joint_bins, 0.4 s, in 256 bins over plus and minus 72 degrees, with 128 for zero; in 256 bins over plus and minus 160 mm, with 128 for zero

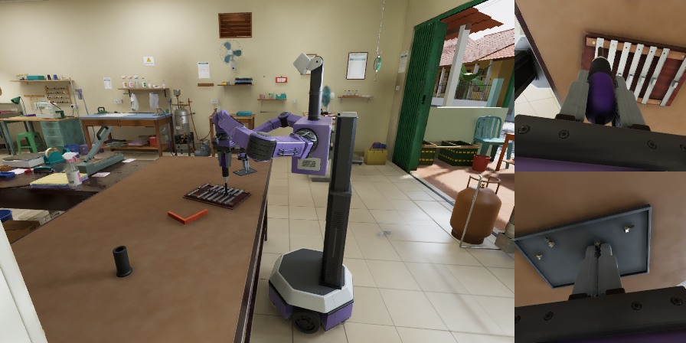R joints 99 47 59 88 85 82 46, 519 -258 17, -14 11 -98, -59 -81 -1, 5. L joints 115 71 80 118 -35 -120 -12, 427 285 226, 0 -2 -100, 98 -19 1, 30. Torso joints 680. Base. Camera -65 1325 581, 29 -90 -33, -95 -30 0

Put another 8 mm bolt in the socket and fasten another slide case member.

128 127 128 127 128 129 127 0 128 128 128 128 128 128 128 0 128 128 128 128
